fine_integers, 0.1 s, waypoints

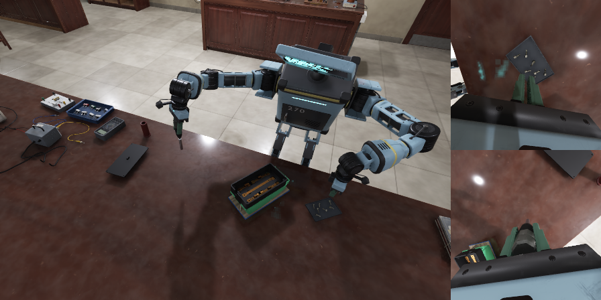R 590 -534 297, 17 -12 -98, -58 -82 0, 29. L 524 219 122, -1 0 -100, 99 -16 -1, 7. Base. Camera 1265 -17 1009, -65 -26 -72, -39 92 1
59003,-53385,29674,29215,-9305,3024,2900,52360,21902,12192,-23833,-20317,73,735,0,0,0

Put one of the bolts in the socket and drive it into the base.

58975,-53315,29740,29199,-9317,3010,1901,53754,20250,10006,-23152,-21176,-26,868,-30,14,3
